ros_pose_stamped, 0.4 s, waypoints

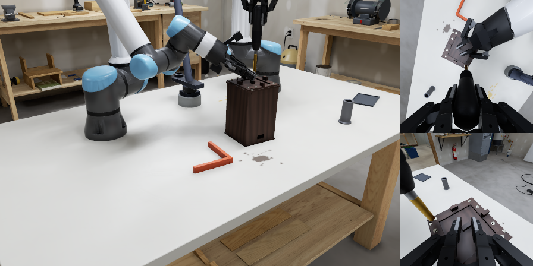R 390 -40 229, 57 63 -53, 74 -67 0, 20. L 356 23 400, 0 0 -100, -94 -34 0, 33. Camera 1212 -871 544, -72 55 -42, 61 79 0
right_pose: {position: {x: 0.3901, y: -0.0404, z: 0.2289}, orientation: {x: -0.799, y: -0.357, z: -0.442, w: 0.197}}
right_gripper: {position: 0.0199}
left_pose: {position: {x: 0.3562, y: 0.0227, z: 0.3998}, orientation: {x: 0.819, y: -0.574, z: 0.002, w: 0.001}}
left_gripper: {position: 0.0327}

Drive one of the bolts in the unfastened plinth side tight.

right_pose: {position: {x: 0.3913, y: -0.0406, z: 0.2336}, orientation: {x: -0.783, y: -0.391, z: -0.432, w: 0.216}}
right_gripper: {position: 0.0090}
left_pose: {position: {x: 0.3519, y: 0.0059, z: 0.3986}, orientation: {x: 0.819, y: -0.574, z: 0.002, w: 0.001}}
left_gripper: {position: 0.0229}
